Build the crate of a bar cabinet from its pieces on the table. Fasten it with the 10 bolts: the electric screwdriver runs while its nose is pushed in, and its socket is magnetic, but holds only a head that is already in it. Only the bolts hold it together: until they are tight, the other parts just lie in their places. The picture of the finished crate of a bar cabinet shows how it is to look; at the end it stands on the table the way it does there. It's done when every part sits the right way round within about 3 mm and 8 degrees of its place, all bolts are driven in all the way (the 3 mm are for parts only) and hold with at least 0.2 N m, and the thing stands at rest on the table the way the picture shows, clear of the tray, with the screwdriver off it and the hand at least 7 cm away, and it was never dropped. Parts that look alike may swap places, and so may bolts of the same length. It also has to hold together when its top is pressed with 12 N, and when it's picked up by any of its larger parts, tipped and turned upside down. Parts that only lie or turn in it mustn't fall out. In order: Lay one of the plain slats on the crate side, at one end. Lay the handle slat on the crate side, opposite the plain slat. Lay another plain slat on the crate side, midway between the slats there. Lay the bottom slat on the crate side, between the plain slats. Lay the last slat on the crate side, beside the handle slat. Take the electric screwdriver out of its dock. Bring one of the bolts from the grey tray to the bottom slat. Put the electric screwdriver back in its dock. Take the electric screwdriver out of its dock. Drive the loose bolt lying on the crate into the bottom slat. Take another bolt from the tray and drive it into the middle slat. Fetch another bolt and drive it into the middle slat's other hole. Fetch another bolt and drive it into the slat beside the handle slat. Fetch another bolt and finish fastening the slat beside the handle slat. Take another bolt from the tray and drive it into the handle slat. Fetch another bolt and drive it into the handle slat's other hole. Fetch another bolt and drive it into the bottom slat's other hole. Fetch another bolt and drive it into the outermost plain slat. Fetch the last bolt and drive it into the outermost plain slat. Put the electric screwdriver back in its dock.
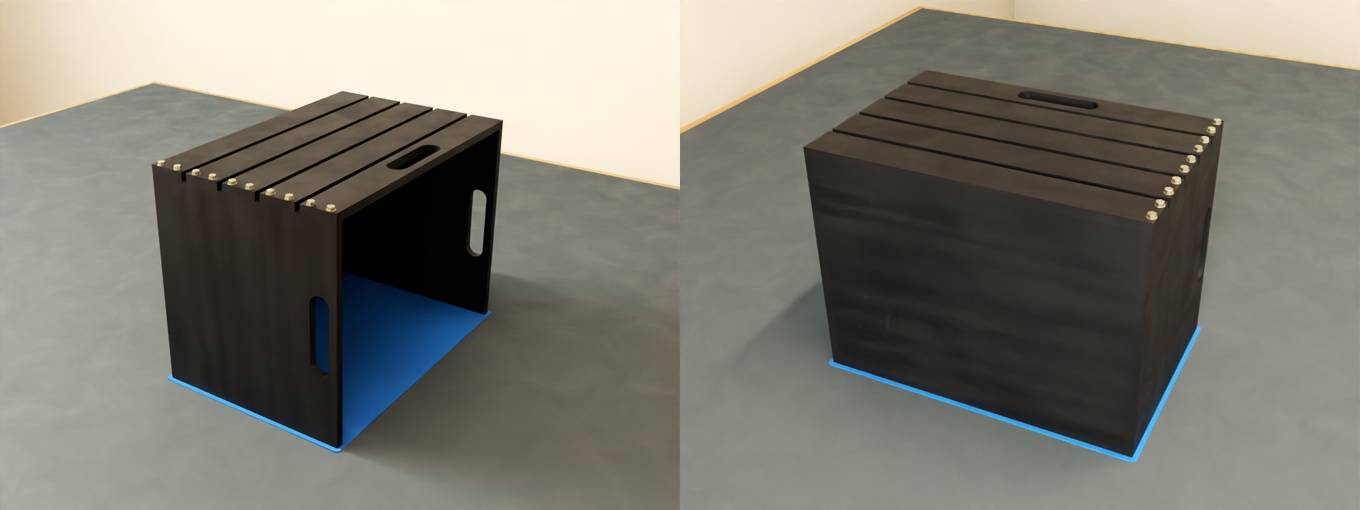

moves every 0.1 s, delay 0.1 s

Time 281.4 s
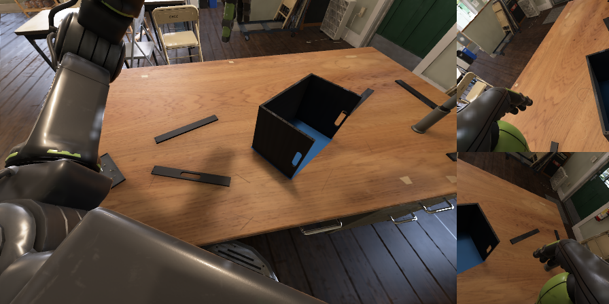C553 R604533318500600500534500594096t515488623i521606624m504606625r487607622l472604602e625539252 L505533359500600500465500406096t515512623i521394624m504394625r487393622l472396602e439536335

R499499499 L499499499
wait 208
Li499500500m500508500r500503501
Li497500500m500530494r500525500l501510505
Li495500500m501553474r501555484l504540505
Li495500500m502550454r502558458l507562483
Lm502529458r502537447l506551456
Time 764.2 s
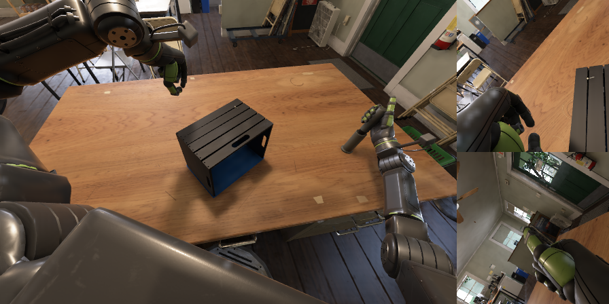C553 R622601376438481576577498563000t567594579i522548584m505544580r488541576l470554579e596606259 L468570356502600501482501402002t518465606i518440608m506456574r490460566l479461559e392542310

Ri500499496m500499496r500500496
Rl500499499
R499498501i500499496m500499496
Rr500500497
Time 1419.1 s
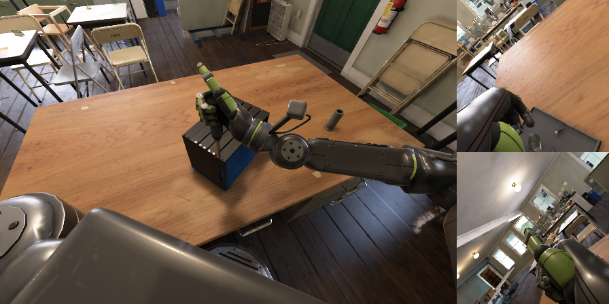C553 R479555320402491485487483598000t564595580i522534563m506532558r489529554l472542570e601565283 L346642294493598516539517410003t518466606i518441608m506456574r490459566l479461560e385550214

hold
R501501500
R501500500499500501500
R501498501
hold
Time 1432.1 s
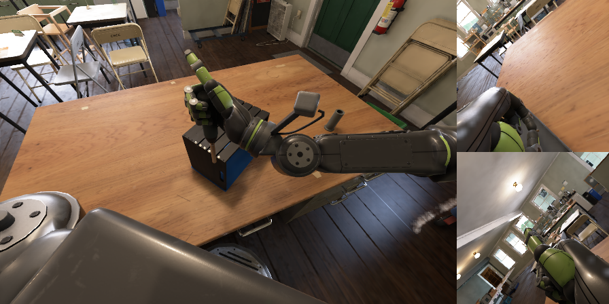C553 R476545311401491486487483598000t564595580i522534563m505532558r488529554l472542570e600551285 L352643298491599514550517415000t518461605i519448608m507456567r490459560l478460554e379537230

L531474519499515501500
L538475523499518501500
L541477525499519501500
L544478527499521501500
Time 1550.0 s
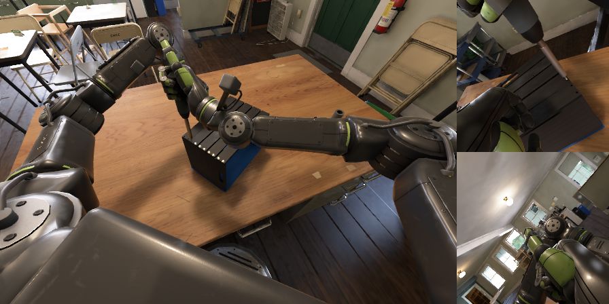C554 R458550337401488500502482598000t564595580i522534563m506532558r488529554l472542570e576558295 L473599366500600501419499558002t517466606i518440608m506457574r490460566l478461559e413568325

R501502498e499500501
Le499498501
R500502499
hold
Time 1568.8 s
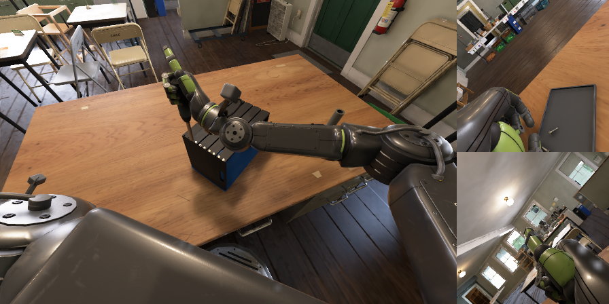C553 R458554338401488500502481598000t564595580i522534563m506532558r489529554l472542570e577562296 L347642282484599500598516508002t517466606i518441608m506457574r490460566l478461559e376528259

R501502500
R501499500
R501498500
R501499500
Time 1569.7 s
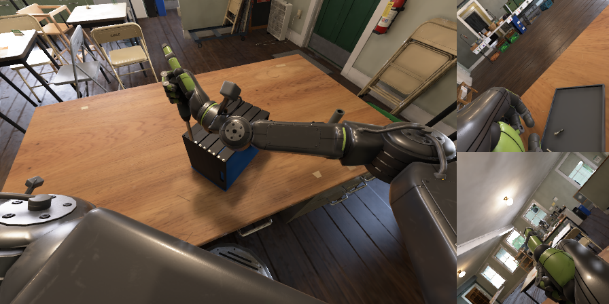C553 R458553338401488500502481598000t564595580i522534563m506532558r489529554l472542570e577561295 L346642280483599499598517509002t517466606i518441608m506457574r490460566l478461559e376528259

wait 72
L501500501
R502498500 L500504505
R502496500 L499509509
R501491500 L498514511
R501487499 L498516510499501500500
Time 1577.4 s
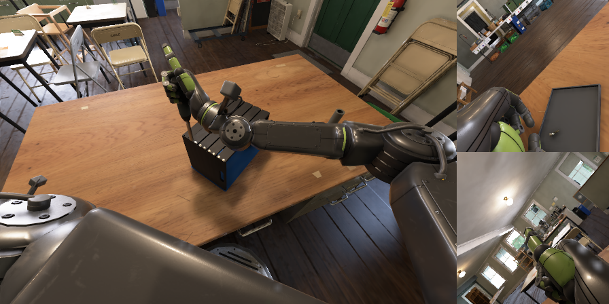C553 R458553338401488500502482598000t564595580i522534563m506532558r488529554l472542570e577561295 L346645282483599499598517509002t517466606i518441608m506457574r490460566l478461559e375530261

R501484499500500499500 L499516506
R501483499 L500513502
R500486499 L501509500
R501490497 L501505500
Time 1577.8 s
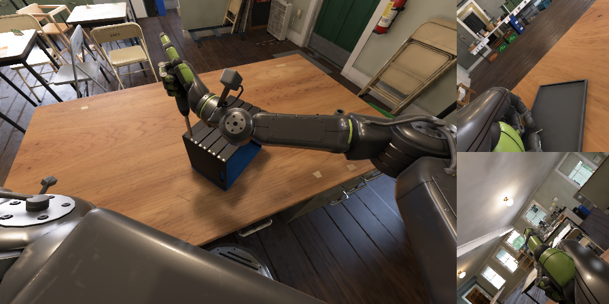C553 R458548338401488500502482598000t564595580i522534563m506532558r488529554l472541570e577556296 L345652285483599498598517508002t517466606i518441608m506457574r490460566l478461559e374537266

R506494493
R512497487e510491497
R517498478 Lt501500501
R522497471 Lt501497501i501505500
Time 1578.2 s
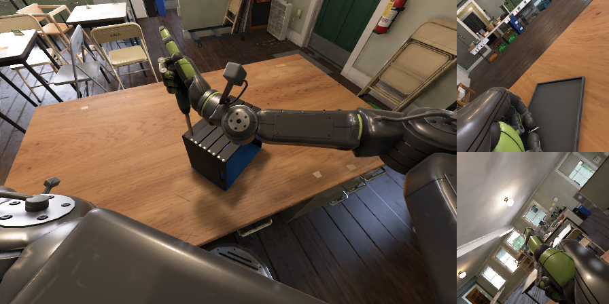C553 R460546335401488500502482598000t564595580i522534563m506532558r488529554l472541570e579553295 L345653286483599498598517508002t517465606i518441608m506457574r490460566l478461559e374538268

R526499467 L501500499
R527499466 Lt500497501i500506500
R525499468 Li500505499
R521500471 L500501500t500499500
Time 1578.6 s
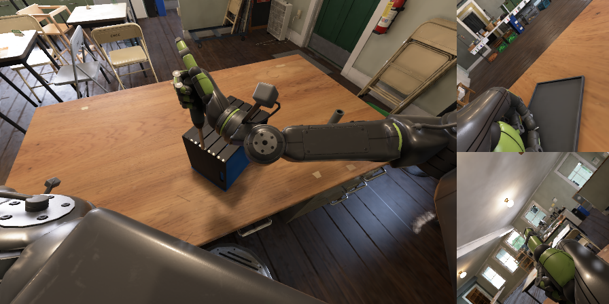C553 R470545322401488500503482598000t564595580i522534563m506532558r488529554l472541570e590551291 L345654286483599498598517508000t518462606i519445608m506457574r490460566l478461559e374538268

R516500478 Lt500498500
R510499486 Lt500501500
R504499493 Lt501499499i501503498m500500498r500500498l501500498
Lm500500497r500500497
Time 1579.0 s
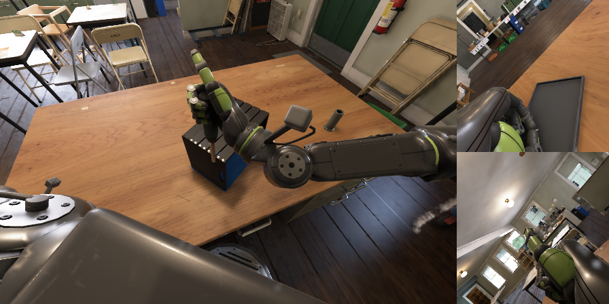C553 R477546313401488500503482598000t564595580i522534563m506532558r488529554l472541570e597551287 L345654286483599498598517508000t517461606i519447608m506457574r490460566l478461559e373539269

Lm500500497l501500497
Lm500500497r500500497
Lm500500497l500499498
Lr500499498
Lm500499498l500499499
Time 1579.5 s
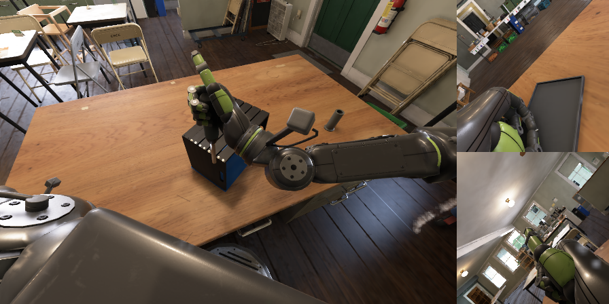C553 R477546313401488500502482598000t564595580i522534563m506532558r488529554l472541570e597551287 L345654286483599498598517508000t518461605i520448607m506457568r490460561l479460555e374539269

Lr499499498
Ll500500499
hold
L501498500
L501495500
L501489499i500502500
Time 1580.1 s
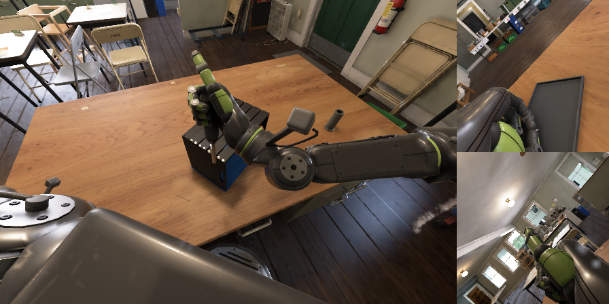C553 R477546313401488500502482598000t564595580i522534563m506532558r488529554l472541570e598551286 L345654286483599498598517508000t518461605i520448607m506456567r490459560l478460554e374538268

L501485499
L501486499
L500489499t500497499i500502499
hold
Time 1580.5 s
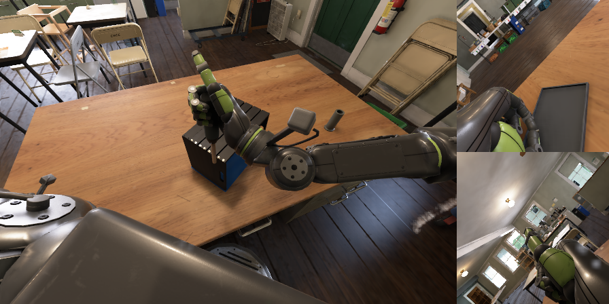C553 R477546313401488500502482598000t564595580i522534563m506532558r488529554l472541570e598551286 L345649286483599498598517508000t518462606i519449608m506456567r490459560l478460554e374535265

hold
hold
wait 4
L501498500
L501494500
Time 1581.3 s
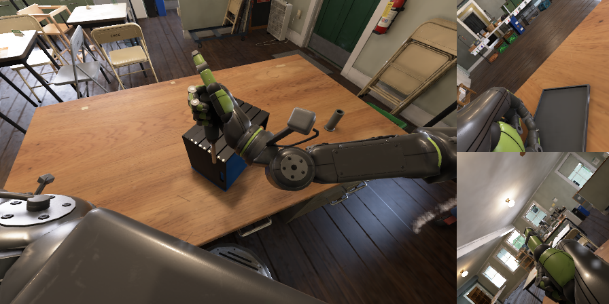C553 R477546313401488500502482598000t564595580i522534563m506532558r488529554l472541570e598551286 L345648286483599498598517508000t518461606i519448608m506456567r490459560l478460554e374534264

L501489500
L504483504499502499500
L510478512496504498500
L518478524493508496500
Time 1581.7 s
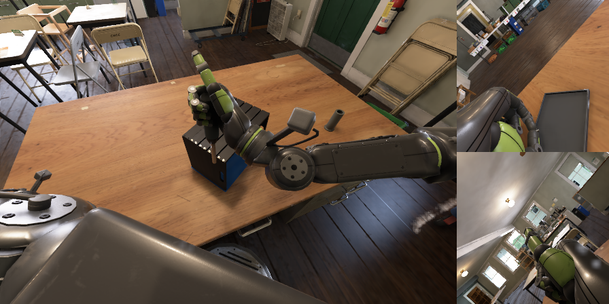C553 R477546313401488500502482598000t564595580i522534563m506532558r488529554l472541570e598551286 L346643287484599497599516505000t518461606i519448608m506456567r490459560l478460554e375531262

L525479535490512494500
L530482540488514493500
L533484541487515493500e500503509
L536483540487516492500
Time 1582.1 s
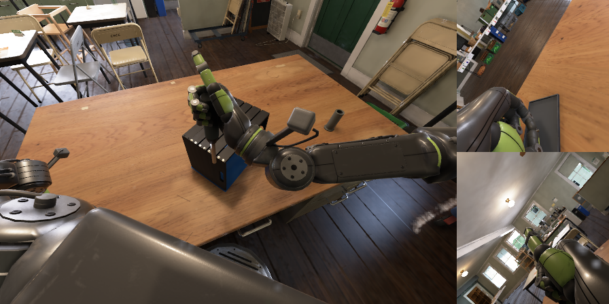C553 R477546313401488500502482598000t564595580i522534563m506532558r488529554l472541570e598551286 L357635302491598484599507486000t518461606i519448608m506456567r490459560l478460554e376526263

R501498499 L537481539488517491500
L538481537488517491500
L538481536488518492500
L537482535489519491500
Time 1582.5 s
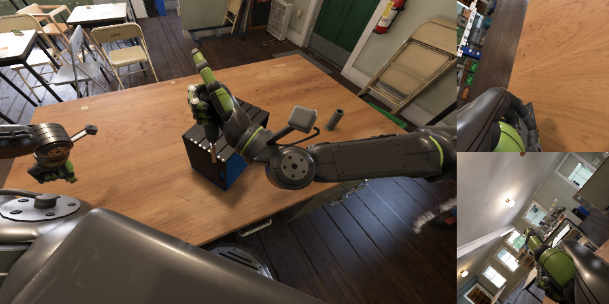C553 R477545313401488500502482598000t564595580i522534563m506532558r488529554l472541570e598550286 L373627318497594467592490463000t518461606i519448608m506456567r490459560l478460554e376529267

L536484534489519490500
L537488530489519491500
L539492527490520491500
L539494523490521490500
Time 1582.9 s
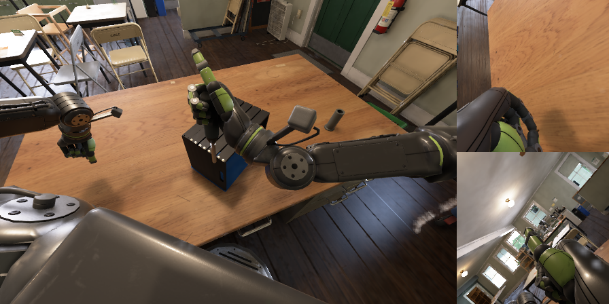C553 R477545313401488500502482598000t564595580i522534563m506532558r488529554l472541570e598550286 L389621331498588453576471442000t518461606i519448608m506456567r490459560l478460554e376537276

L538496520490522490500
L538495518491522490500
L538493517492521490500
L538492515493522490500
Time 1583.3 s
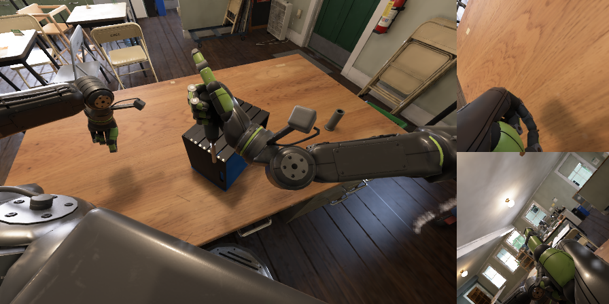C553 R477545313401488500502482598000t564595580i522534563m506532558r488529554l472541570e598550286 L405619340493581442548452427000t518461606i519449608m506456567r490459560l478460554e377549286

L537491514494522490500
L536489512494522490500
L534487511494522490500
L535486511495523489500e515513522
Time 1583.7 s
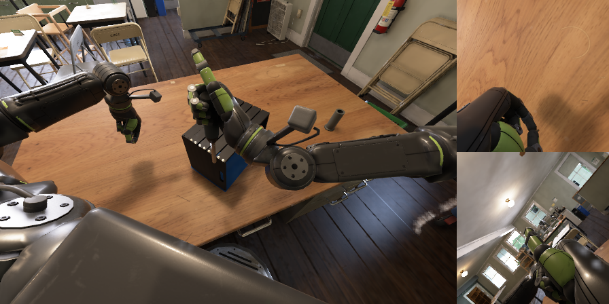C553 R477545312401488500502482598000t564595580i522534563m506532558r488529554l472541570e597550286 L420615346485577438515440422000t518461606i519449608m506456567r490459560l478460554e382559296

L536487510496523489500
L536486509497522490500
L535484508497523490500
L533483506497523490500
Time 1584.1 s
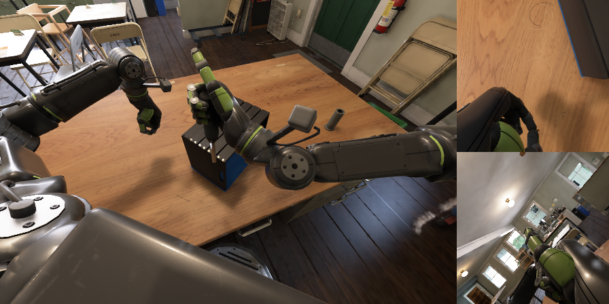C553 R477545312401488500502482598000t564595580i522534563m506532558r488529554l472541570e597550286 L435609351476576440479435427000t518461606i519449608m506456567r490459560l478460554e389564305

L531483505497523490500
L531482504498522489500
L531482503499523489500
L530484501500523489500e516497514
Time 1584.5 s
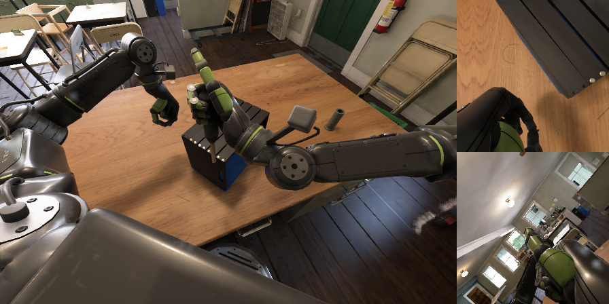C554 R477545312401488500502482598000t564595580i522534563m506532558r488529554l472541570e597550286 L448602354468578447446439442000t518461606i519449608m506456567r490459560l478460554e397567314

L530486500500522489500
L528489498501522489500e513498511
L526493495501523489500
L524494492501523489500
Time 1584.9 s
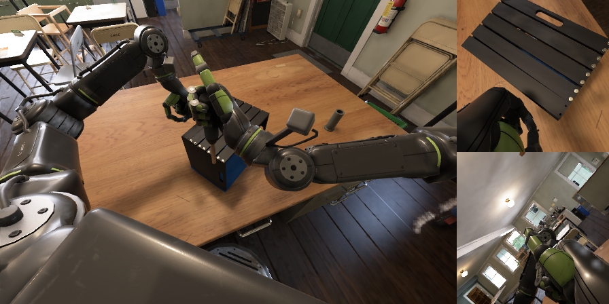C554 R477546312401488500502482598000t564595580i522534563m506532558r488529554l472541570e597551286 L460598354465584459421450465000t518461606i519449608m506456567r490459560l478460554e404567319

L525495491502522489500
L524496490502522489500
L523497488502522488500
L522498487503522488500
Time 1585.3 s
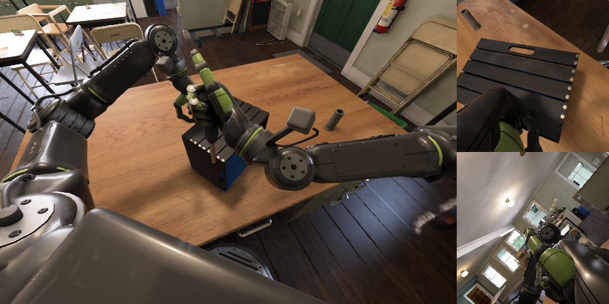C554 R477545312401488500502482598000t564595580i522534563m506532558r488529554l472541570e597550286 L470596351467590473407464493000t518461606i519449608m506456567r490459560l478460554e408569322

L522498487504522488500
L522498486504522488500
L521498485503521488500
L519497484504521488500
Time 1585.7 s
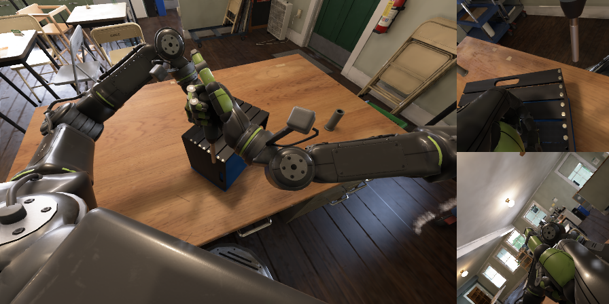C554 R477545312401488500502482598000t564595580i522534563m506532558r488529554l472541570e597550286 L480596347478597487405481523000t518461606i519449608m506456567r490459560l478460554e411572323

L518497482504521487500
L517498482504520487500
L516500484504518489500
L512506488503514492500e502506499
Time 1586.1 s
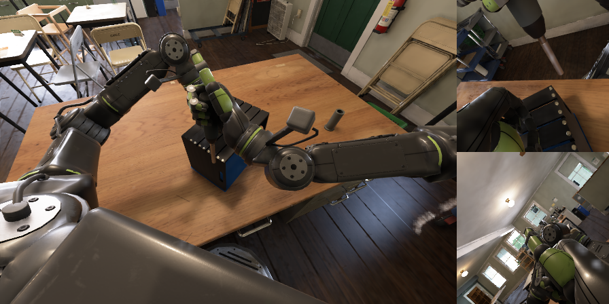C553 R477545312401488500502482598000t564595580i522534563m506532558r488529554l472541570e597550286 L488596340494600498414496551000t518461606i519449608m506456567r490459560l478460554e413576323

L507511492502509495500
L503511496501504497500
L501508498500501499500
L501504498
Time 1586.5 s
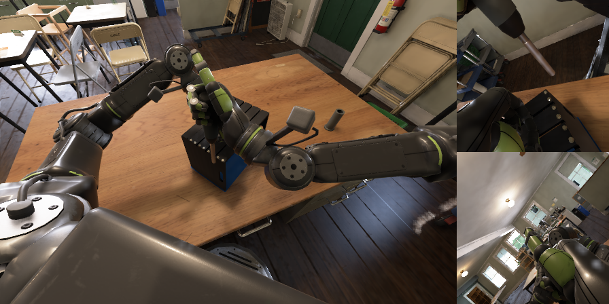C553 R477545312401488500502482598000t564595580i522534563m506532558r488529554l472541570e597550286 L491600338500600501420500560000t518461606i519449608m506456567r490459560l478460554e413579322

L501501498
hold
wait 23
L500500499
L500501499
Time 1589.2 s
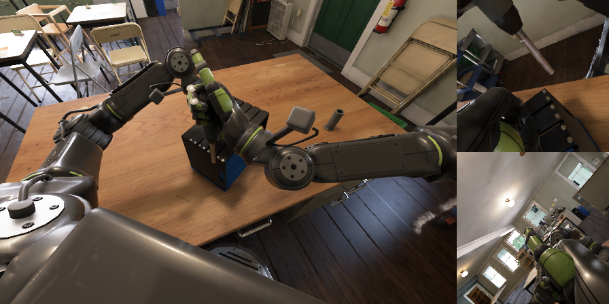C553 R477545312401488500502482598000t564595580i522534563m506532558r488529554l472541570e597550286 L491601338500600500420500560000t518461606i519449608m506456567r490459560l478460554e413579322

L500503499
L500505498
L500506498
L500504498500501500500
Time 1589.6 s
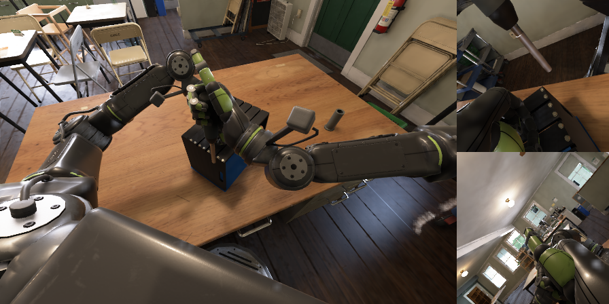C553 R477545312401488500502482598000t564595580i522534563m506532558r488529554l472541570e597550286 L491603338500600500420500560000t518461606i519449608m506456567r490459560l478460554e413580321

L501503499
L501501499
hold
hold
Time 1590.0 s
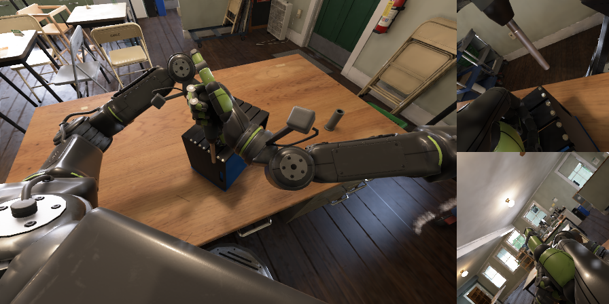C553 R477545312401488500502482598000t564595580i522534563m506532558r488529554l472541570e597550286 L491604338500600500421500561000t518461606i519449608m506456567r490459560l478460554e413581321

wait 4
Lt500498499i500501500
Lt500499500
Lt500501500i500499500
Lt500503500i500497500
Lt500505500i499495500
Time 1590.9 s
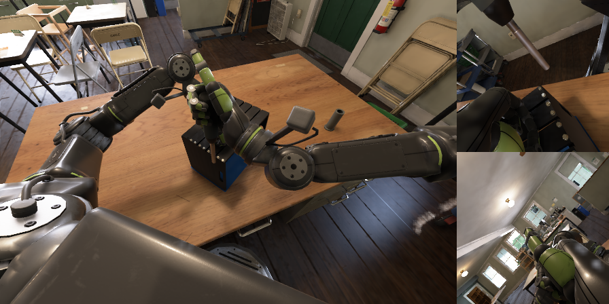C553 R477545312401488500502482598000t564595580i522534563m506532558r488529554l472541570e597550286 L491604338500600500421500561000t518462606i519448607m506456567r490459560l478460554e413581321

Li499495501
Lt500501500i499496501
Li499496501
hold
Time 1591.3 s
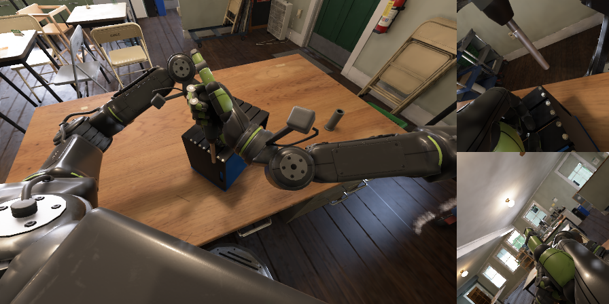C553 R477545312401488500502482598000t564595580i522534563m506532558r488529554l472541570e597550286 L491604338500600500421500561000t518465606i519445607m506456567r490459560l478460554e413581321

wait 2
Li499498501
hold
L501497499
L500494499i500498502
R501499503 L500490501499499500500i500498500m500500501r500500501l500500501
R501498510e500497500 L501486504498498499500m500501503r500500502l500500502
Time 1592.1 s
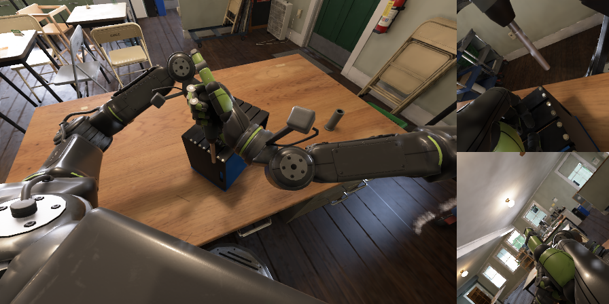C553 R477545312401488500502482598000t564595580i522534563m506532558r488529554l472541570e597550286 L491604338500600500421500561002t518465606i518441608m506456567r490459560l478460554e413580321

R500498522500499499500 L503483512495495496500t500501500i500500499m500501505
R500499532 L504483522491491492500m500500505r500500502l500500502
R500501537499500498500 L505485529488489490500m500500502r500500502
R500503536 L505487532487488489500t500500501m500500502r500500502l500500502
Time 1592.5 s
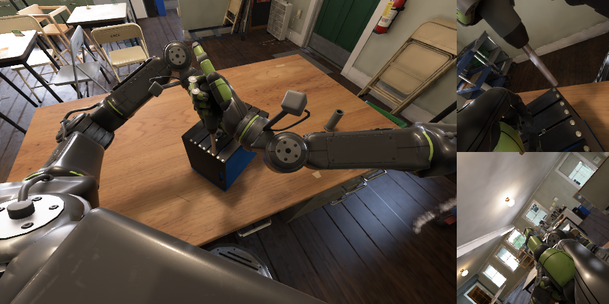C553 R476546322401488499501482598000t564595580i522534563m506532558r488529554l472541570e596552287 L492598343507599492417510554002t518465606i518440608m506457572r490459562l478460556e415579323

R500505529500500499500 L504489527490490490500r500500502
R500508522 L502492517493493494500r500500502
R500507514500500499500 L502494508497496497500r500500502
R501504507 L501497501499499499500l501501501
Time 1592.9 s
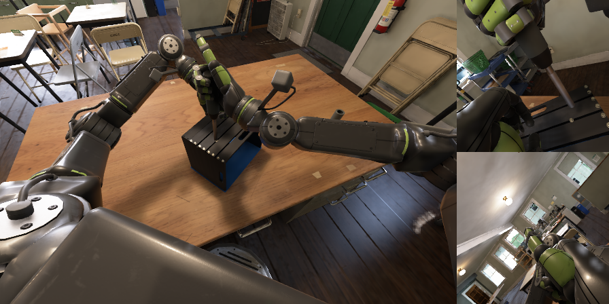C554 R476549335401489499501483598000t564595580i522534563m506532558r488529554l472541570e594557287 L494593354522595478412529539002t518466607i518440608m506457574r490459565l478460558e418580324

R501501503
hold
hold
hold
